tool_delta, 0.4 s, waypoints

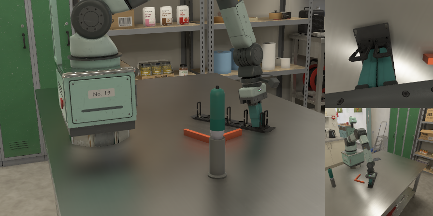R 298 425 1356, 13 99 -11, -64 0 -77, 6. Camera 449, -1 26 97, 100 3 0

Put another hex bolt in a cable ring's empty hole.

R500500499500500500515
